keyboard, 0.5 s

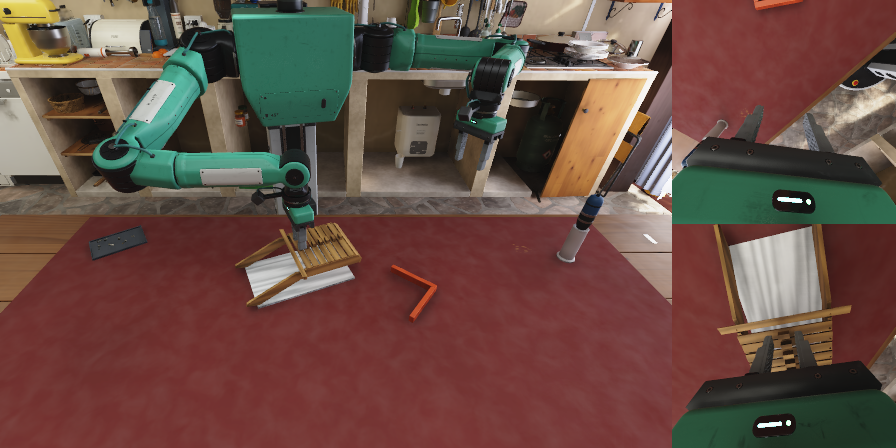R -90 586 715, 0 100 0, -40 0 92, 32. L 351 414 836, 0 100 0, -56 0 83, 60. Base. Camera 700, 0 60 80, 100 -1 0

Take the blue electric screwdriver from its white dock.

R> r19 s1 L> d106 f2 s21 q6
